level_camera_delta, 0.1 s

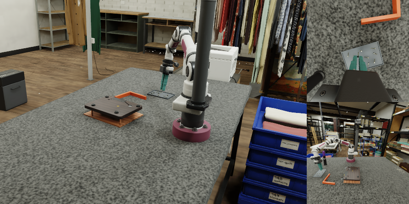R 81 537 1655, -14 98 -13, -61 2 79, 6. Camera 587, 2 36 93, 100 -4 0

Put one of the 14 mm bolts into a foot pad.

R481488463482536508498
